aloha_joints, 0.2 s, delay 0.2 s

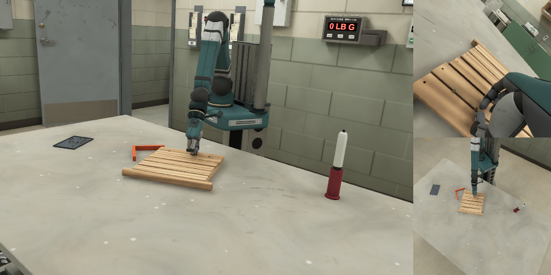R joints -51 26 123 -6 2, 368 404 28, -2 1 -100, 65 76 0, 0, tips 18 36 107, 19 58 108, 7 43 70. Torso joints 508. Base. Camera 905 1599 501, -42 -86 -29, -90 42 6
[-0.888, 0.448, 2.154, -0.109, 0.037, 0.00, 0.018, 0.036, 0.107, 0.019, 0.058, 0.108, 0.007, 0.043, 0.070, 0.508, 0.000, 0.000, 0.000]

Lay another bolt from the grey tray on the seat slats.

[-0.886, 0.444, 2.153, -0.104, 0.035, 0.03, 0.018, 0.034, 0.107, 0.018, 0.060, 0.108, 0.007, 0.043, 0.074, 0.508, 0.000, 0.000, 0.000]
